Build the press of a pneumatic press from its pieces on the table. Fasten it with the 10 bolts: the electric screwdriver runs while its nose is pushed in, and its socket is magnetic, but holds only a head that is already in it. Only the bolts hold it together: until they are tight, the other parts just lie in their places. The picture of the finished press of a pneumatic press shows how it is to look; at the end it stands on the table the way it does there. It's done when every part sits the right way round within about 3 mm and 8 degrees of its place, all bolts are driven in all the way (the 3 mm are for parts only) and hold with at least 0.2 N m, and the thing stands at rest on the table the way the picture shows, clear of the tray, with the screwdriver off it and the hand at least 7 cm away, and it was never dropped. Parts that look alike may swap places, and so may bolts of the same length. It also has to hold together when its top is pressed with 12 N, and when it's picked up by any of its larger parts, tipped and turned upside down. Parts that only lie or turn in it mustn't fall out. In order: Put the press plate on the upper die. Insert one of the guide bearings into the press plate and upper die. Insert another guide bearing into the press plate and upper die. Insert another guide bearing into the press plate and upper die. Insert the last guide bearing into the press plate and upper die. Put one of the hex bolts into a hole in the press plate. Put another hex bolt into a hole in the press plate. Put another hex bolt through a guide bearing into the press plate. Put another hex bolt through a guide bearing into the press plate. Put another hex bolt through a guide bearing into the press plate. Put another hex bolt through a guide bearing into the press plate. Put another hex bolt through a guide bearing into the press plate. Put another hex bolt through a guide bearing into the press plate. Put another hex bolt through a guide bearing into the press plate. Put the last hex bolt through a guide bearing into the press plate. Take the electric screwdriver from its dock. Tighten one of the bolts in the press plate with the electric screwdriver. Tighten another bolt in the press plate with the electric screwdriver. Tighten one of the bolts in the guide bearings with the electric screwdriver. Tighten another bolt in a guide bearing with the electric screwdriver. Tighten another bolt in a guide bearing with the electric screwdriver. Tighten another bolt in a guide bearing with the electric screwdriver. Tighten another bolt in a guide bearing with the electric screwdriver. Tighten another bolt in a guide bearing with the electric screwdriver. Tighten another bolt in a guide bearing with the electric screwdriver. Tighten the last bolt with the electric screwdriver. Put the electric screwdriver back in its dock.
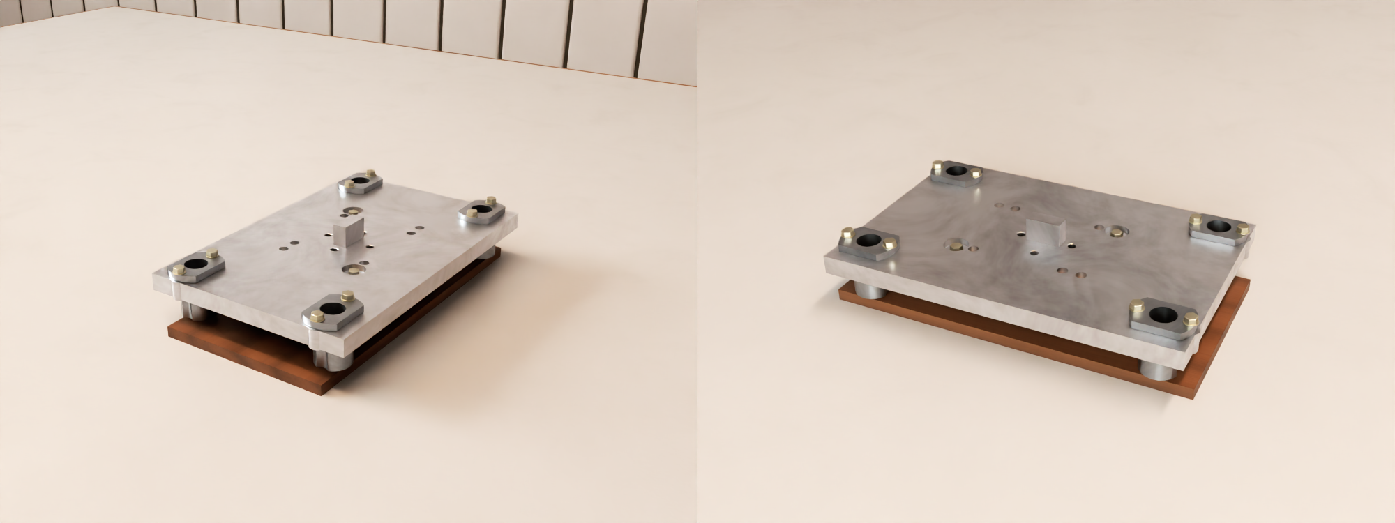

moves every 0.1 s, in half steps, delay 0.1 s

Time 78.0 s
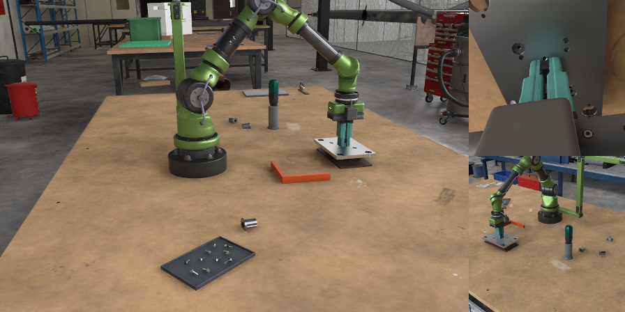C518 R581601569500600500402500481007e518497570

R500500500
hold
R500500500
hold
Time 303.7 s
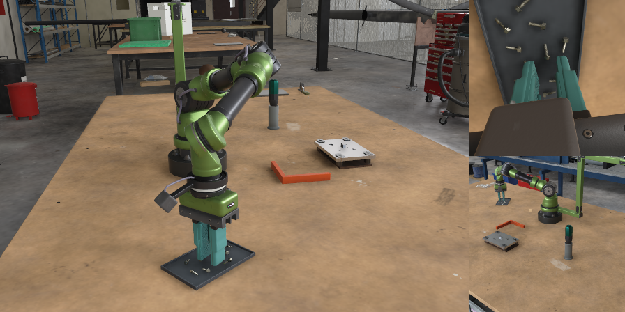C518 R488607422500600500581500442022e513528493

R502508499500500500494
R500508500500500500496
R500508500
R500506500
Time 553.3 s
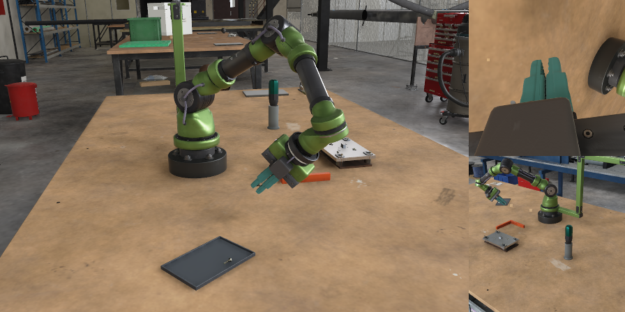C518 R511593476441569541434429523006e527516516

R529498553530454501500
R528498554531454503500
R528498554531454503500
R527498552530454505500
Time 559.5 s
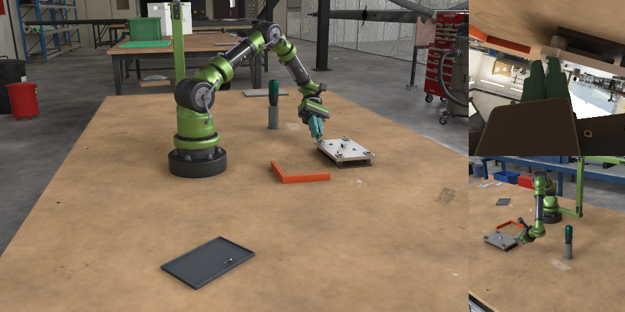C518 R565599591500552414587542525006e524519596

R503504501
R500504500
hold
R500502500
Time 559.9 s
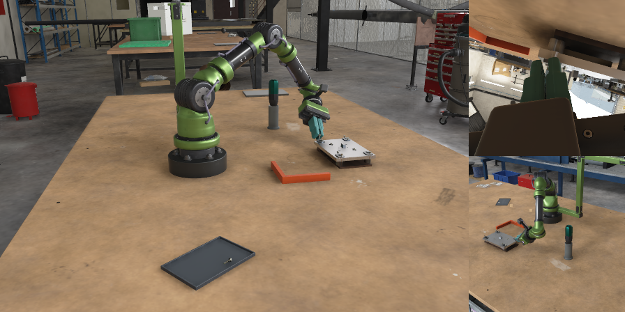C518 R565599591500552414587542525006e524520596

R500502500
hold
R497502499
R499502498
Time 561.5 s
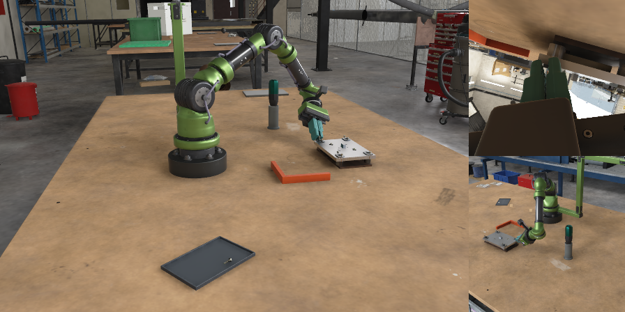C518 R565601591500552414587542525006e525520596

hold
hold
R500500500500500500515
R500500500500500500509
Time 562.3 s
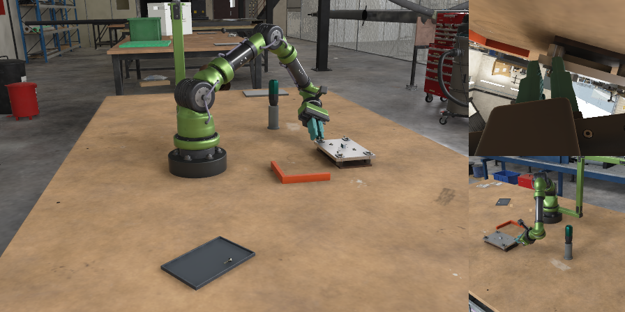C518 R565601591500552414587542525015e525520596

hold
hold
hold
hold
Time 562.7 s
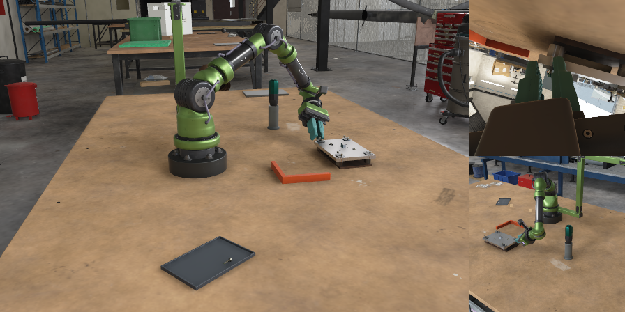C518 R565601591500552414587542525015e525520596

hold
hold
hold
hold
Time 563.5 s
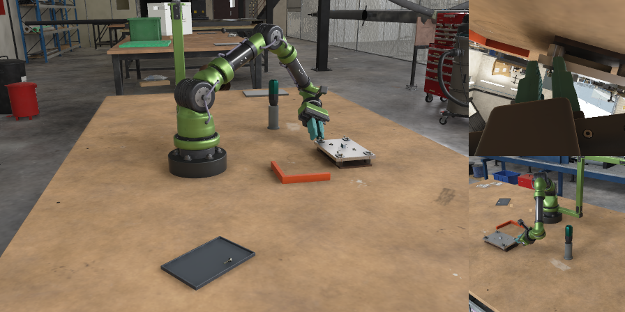C518 R565601591500552414587542525015e525520596

hold
hold
hold
hold
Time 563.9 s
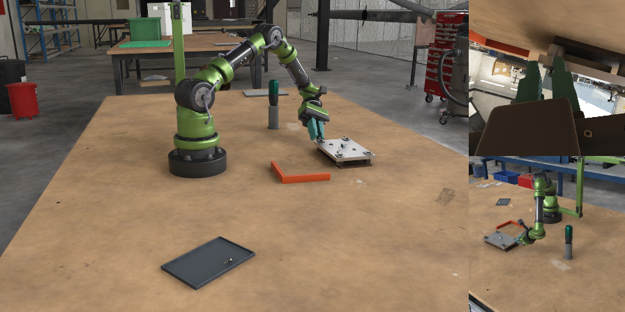C518 R565601591500552414587542525015e525520596

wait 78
R500496500
R500488500
R497478499
R497468497502502499500
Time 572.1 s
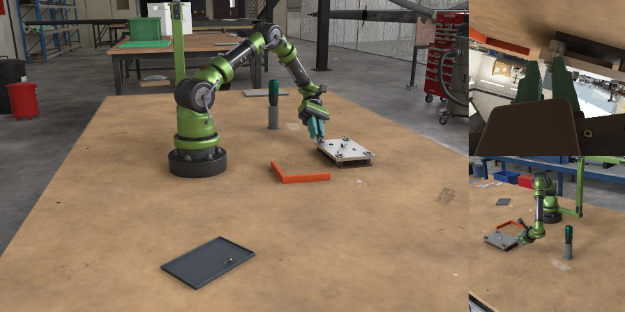C518 R565599590500552415587542525015e524520596

R493460488505504496507
R487454473512508491500e489444455
R483454457518516485500
R478456444522522480500
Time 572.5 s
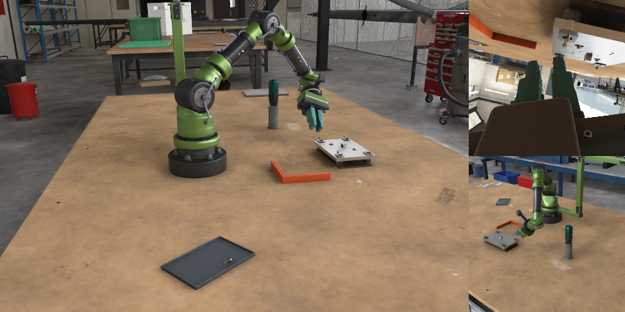C518 R563590586499557418590536523019e522511591

R472464434524526480500
R470472428526528479500
R466478425525530477500
R464478426524532478500
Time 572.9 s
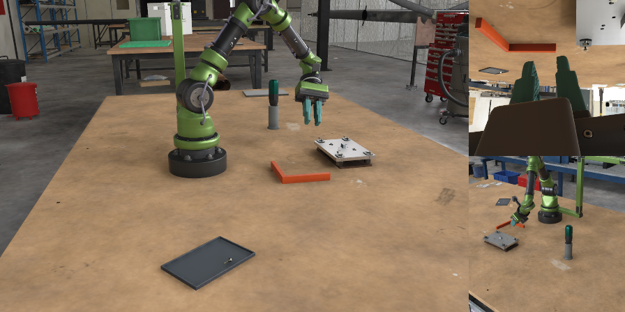C518 R557583571494572431598517510022e514495574

R466480425522534480500
R468484424521536483500
R467486423519536484500
R467486423519536484500
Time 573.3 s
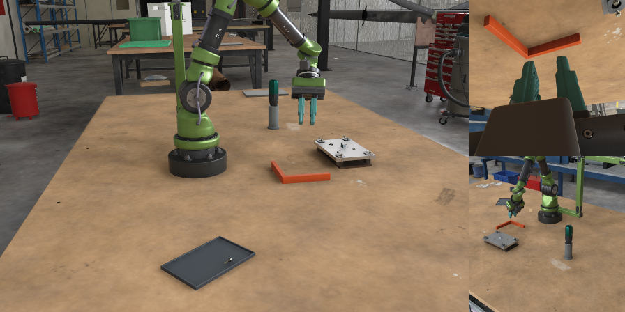C518 R550579555490584447599502485022e500484560

R466488423518538485500
R466492423516540487500
R467494423516540487500
R467494421515540488500
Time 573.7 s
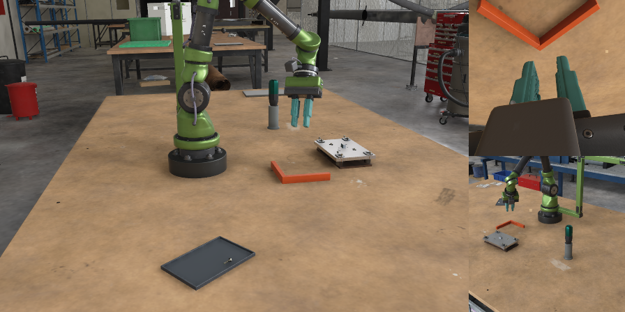C518 R542577537487592463590496457022e487480553

R465496421513540489500
R465500421512540491500
R462502420510542492500
R459502417510542492500
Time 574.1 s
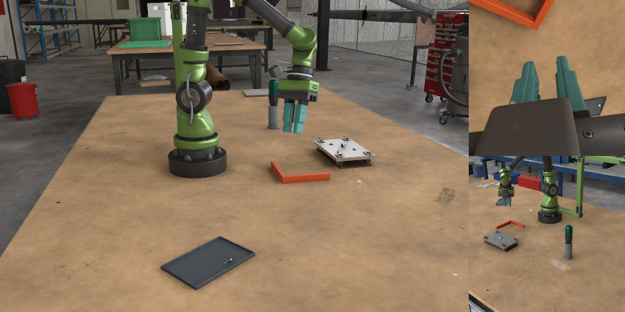C518 R535576520485596477572495431022e480479551

R459500417510542492500
R463500416508542493500
R464502415507542495500
R464504415505544496500
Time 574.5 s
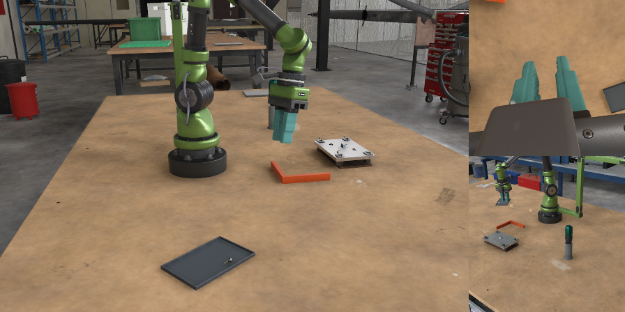C518 R527577504485598487550496413022e480479547

R465506417502544495500
R463508416502542495500
R462510414503542497500
R464510415501544497500
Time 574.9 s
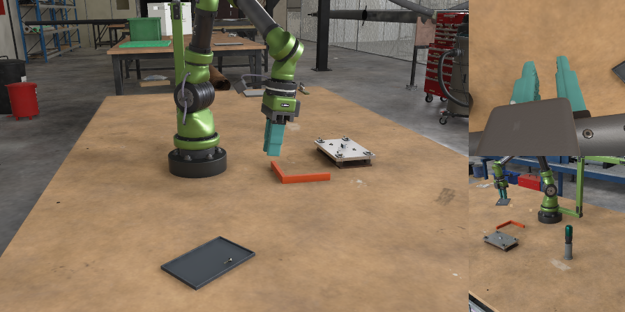C518 R520578485486599496519498402022e487481541

R464510415500544496500
R464510415499542496500
R466514414499542496500
R466520414499542496500
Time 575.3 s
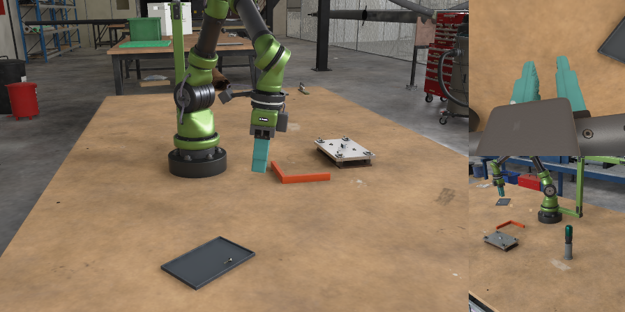C518 R511580464489599502482500402022e494485529

R465526417498542494500e537542440
R465528417496542495500e542550443
R468530418496542495500e541556441
R467532421494542496500e537564440
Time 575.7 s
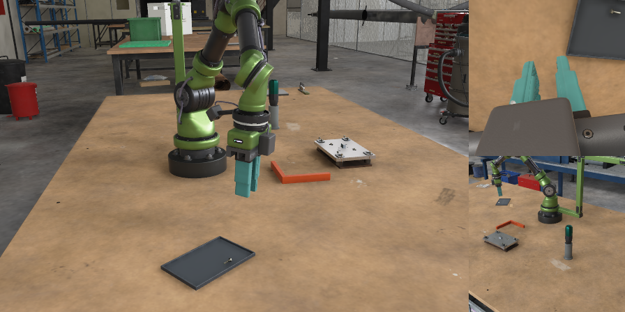C518 R503586445493600504451500413022e502495516

R469536426494538496500e534566444
R473540436495532493500e524568447
R478542449495526493500e519562456
R483542462496522495500e515554466
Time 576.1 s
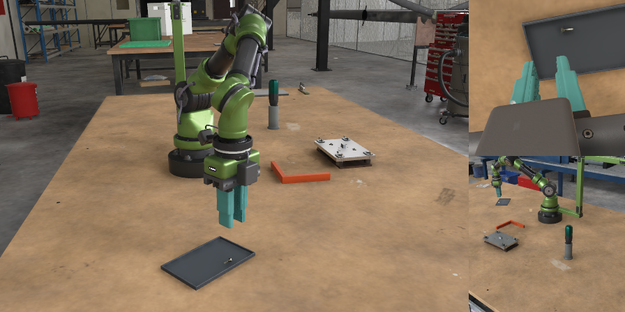C518 R497594430498600502429500429022e509509503

R487542473497516497500e514546475
R492538484497510499500e515540483
R496532491
R500524496498502501500e512524493
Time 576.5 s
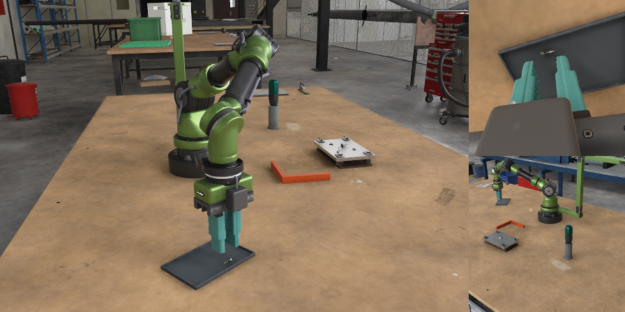C518 R494603425500600501422500437022e512520497

R499518498
R500512500e510518498
R500508500
hold
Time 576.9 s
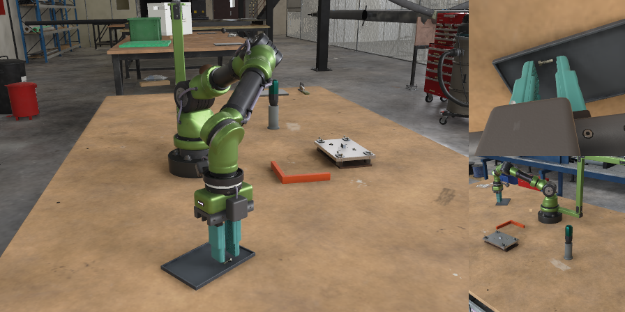C518 R494607424499600500422500438022e514525496

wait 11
R500502500
R500504500
R500504500
R500506500
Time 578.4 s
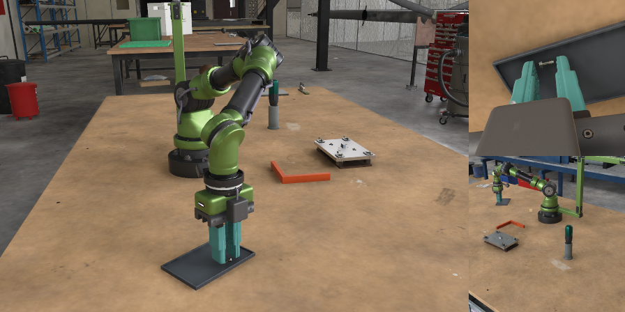C518 R494607424499600500422500438022e515525496

R500508500
R500508500
R500506500
hold
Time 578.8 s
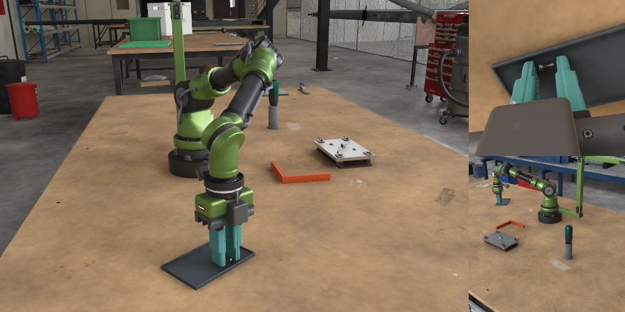C518 R494609424499600500422500438022e515526495

R500502500
R500502500500500500497
hold
hold
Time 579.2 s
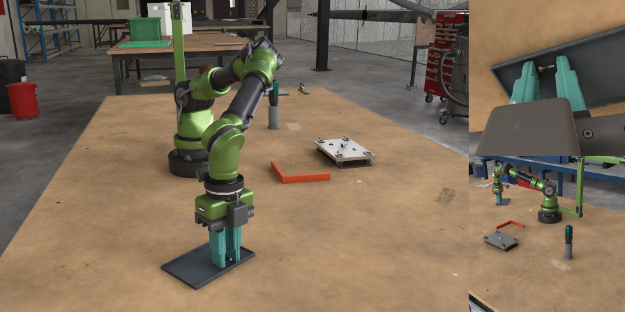C518 R494609424499600500422500438022e515526495

hold
R500500500500500500497
hold
R500500500500500500497
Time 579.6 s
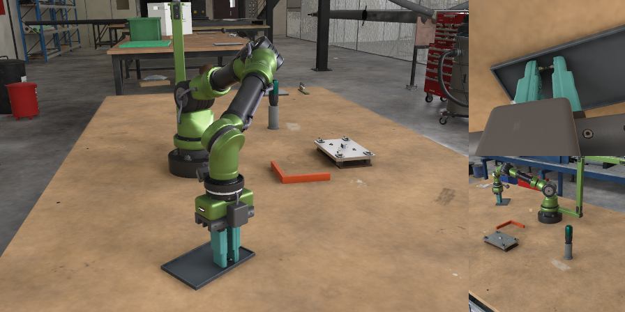C518 R494609424499600500422500438016e515526495

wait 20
R500498500
R500492500
R501486502
R506486510
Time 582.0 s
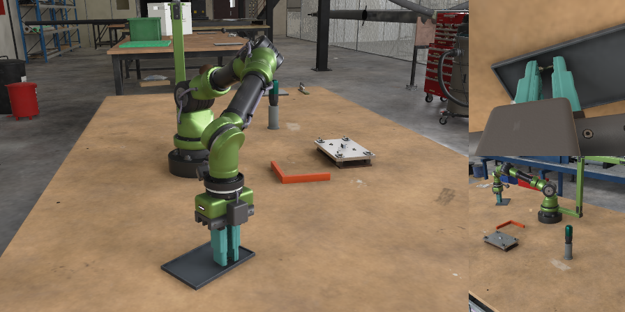C518 R494608424500600500422500438015e515526495

R514488525
R528490543e531480540
R538492558
R550494573
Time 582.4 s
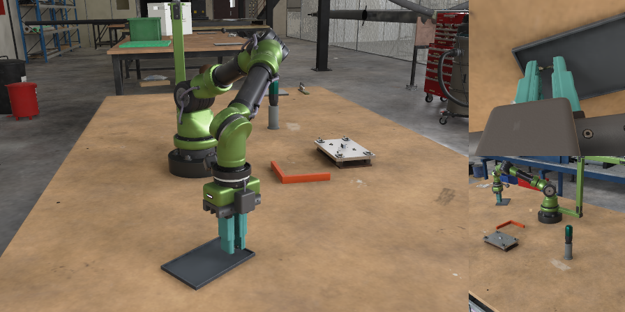C518 R498606430499600500422499438015e518522500

R556494581
R557496589e539470582
R556500592
R555500590
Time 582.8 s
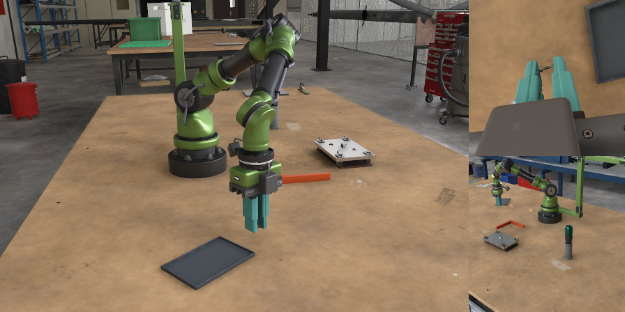C518 R510605450500600499422499438015e527515516

R556498588
R557500585e519484581
R556502581
R557502581
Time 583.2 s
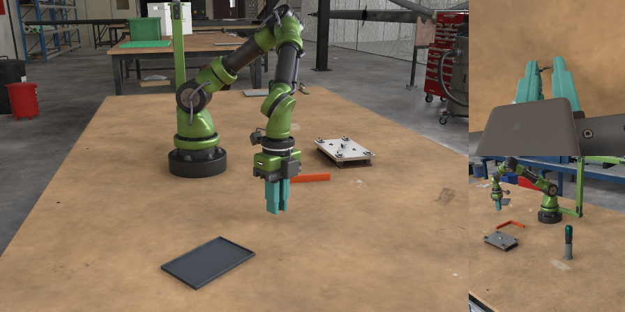C518 R523605469499600499422499438015e531510535

R555502579e507496577
R548504578
R541508572
R535506561
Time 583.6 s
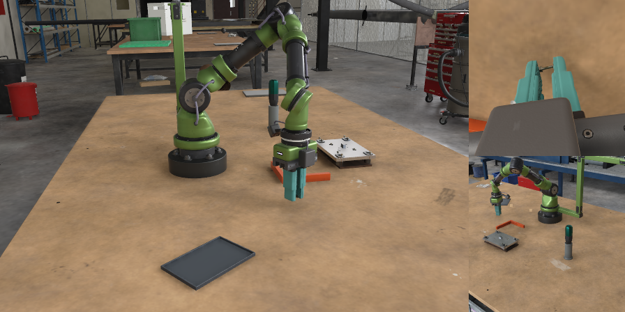C518 R534605486499600500422499438015e533508552

R529504553
R526504544e498504539
R520506535
R513508523
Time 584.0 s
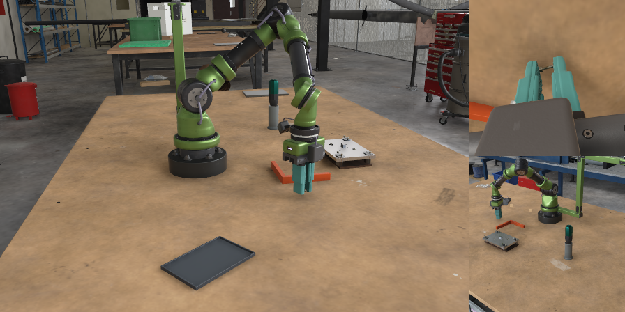C518 R540606497499600500422499438015e532508563

R509510512
R504510505
R502506499
R499504498
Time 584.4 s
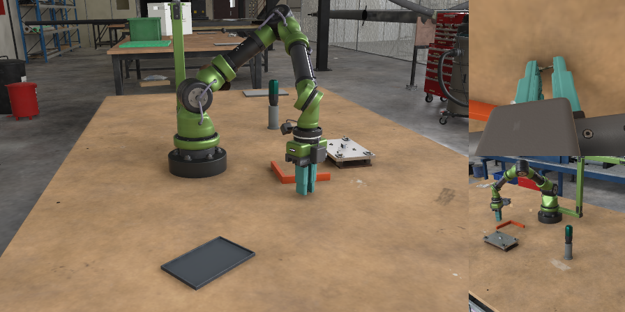C518 R541608500499600500422500438015e532510565

hold
R500500500
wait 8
R500502500
R501504502
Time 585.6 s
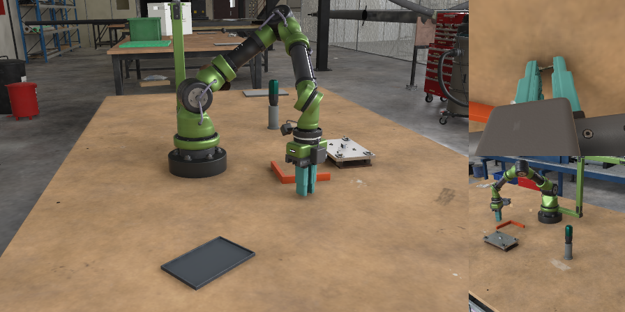C518 R542609499499600500422500438015e533510565

R501504502
R501504502
R500504500
R500504500
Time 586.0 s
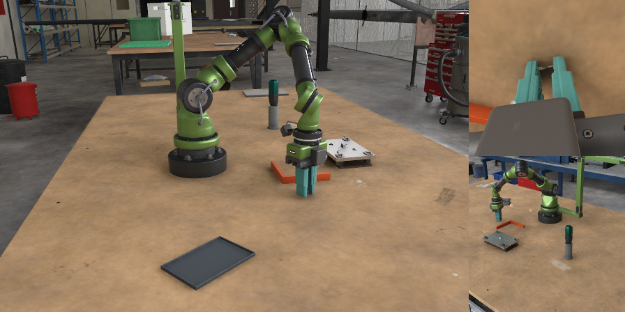C518 R542610500499600500422500438015e533510565

hold
hold
R499500498
hold
hold
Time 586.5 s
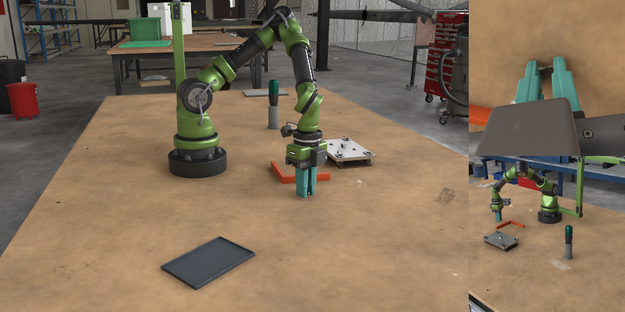C518 R542610500499600500422500438015e533511565

hold
hold
R500500500500500500506
hold
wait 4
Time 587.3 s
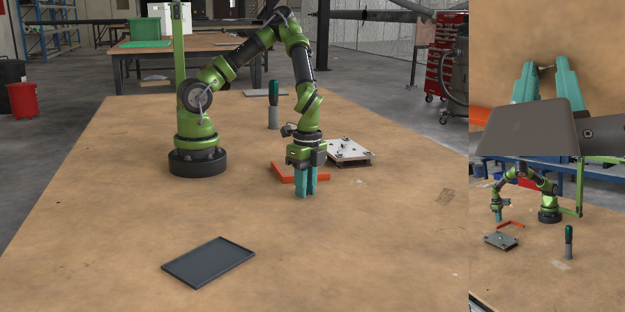C518 R542610500499600500422500438021e533511565

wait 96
R500494500
R501486497
R501484497501498504500
R501484497504496509500
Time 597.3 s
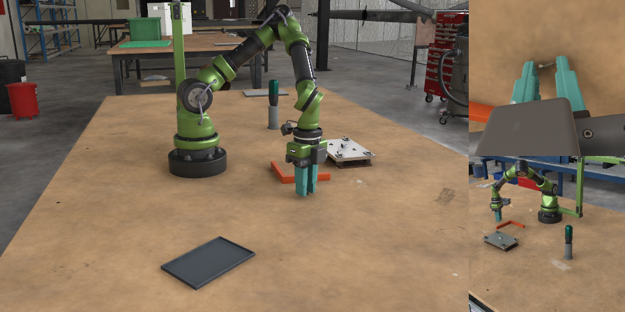C518 R542608499499600500422500437021e533510565

R502486499507492519500
R500490500510486526500
R498492501513482534500
R498492501518480540500e527538476
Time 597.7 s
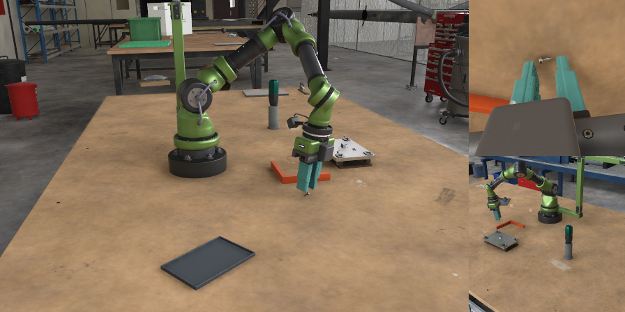C518 R542606499486599505427493432021e534511563

R500494500519478544500
R498496501521476541500
R498496501522476541500
R499496498524476540500
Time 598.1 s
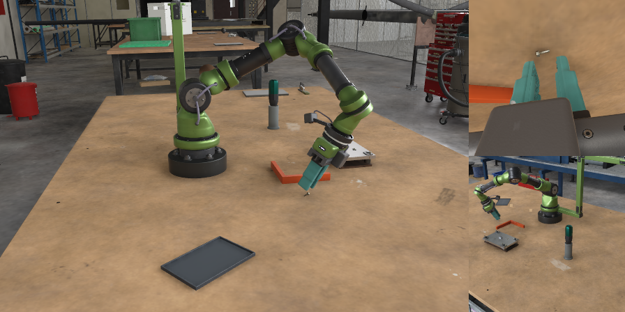C518 R542604499452586514446482418021e540520557

R499496498526474539500
R499496498525474537500
R500496500527472535500
R500496500528470534500
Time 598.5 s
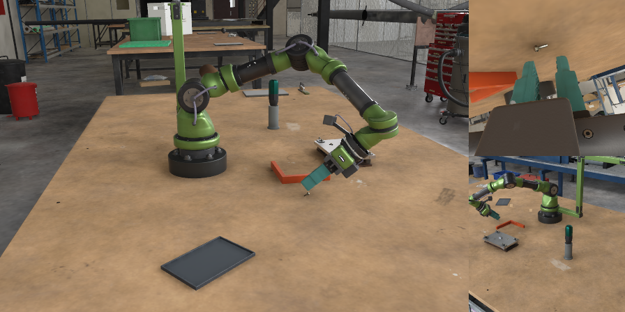C518 R542603499426565516468486406021e544529548

R499496498528468532500
R501496497526464528500
R501496497524458523500
R499498498521452515500e505506539
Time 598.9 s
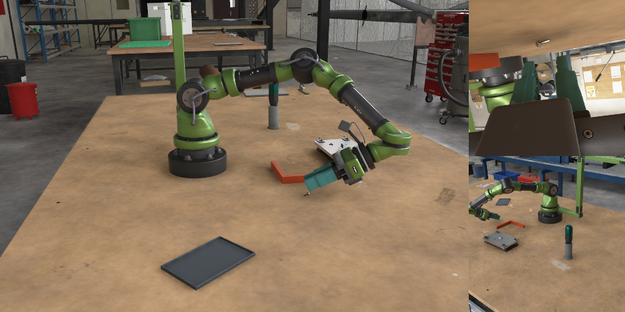C518 R542602499412546508491500400021e546537544

R499500498514450508500
R501500497506450500500
R502500499499454496500
R500500500494460496500
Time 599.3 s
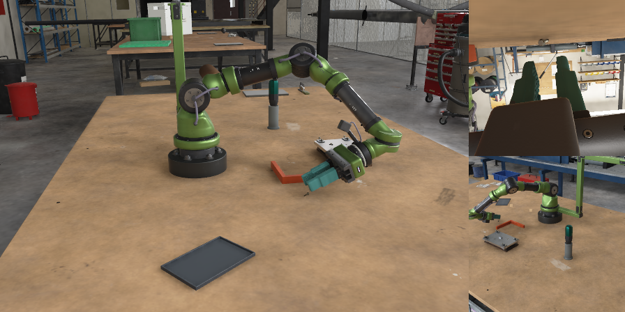C518 R542602498412541475532511406021e546534554

R500502500493466494500
R501504502493470494500
R503504501492476497500
R503502501493482498500
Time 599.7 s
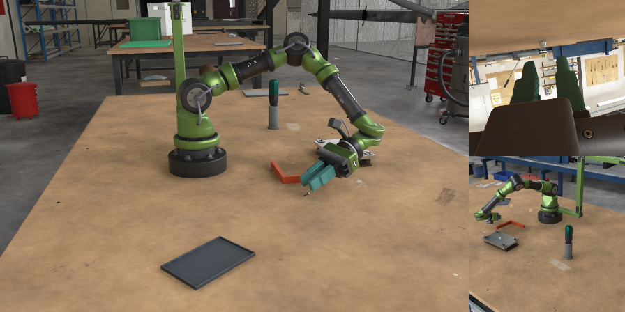C518 R542603499423542452555505416021e543528565

R500502500495486498500
R500504500495490498500
R500506500497494499500
R500506500
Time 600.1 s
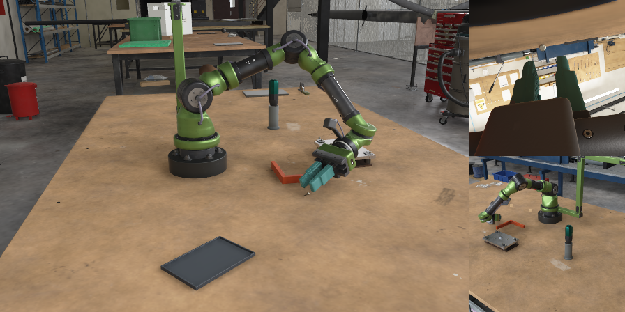C518 R542604499429541443562500422021e541527570

hold
hold
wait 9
R500502500500500500494
R500504500
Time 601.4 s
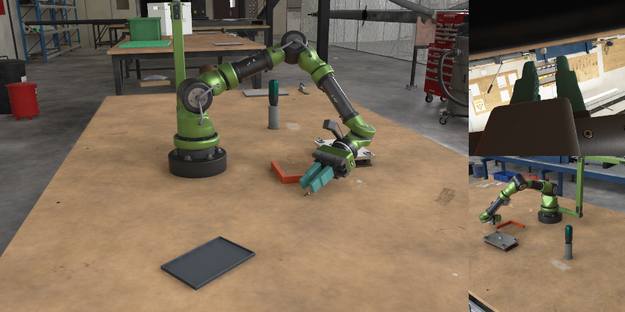C518 R542604499429541443563501422021e541527570

R501506502
R499506503500502500500
R499508503
R500508500500500500497
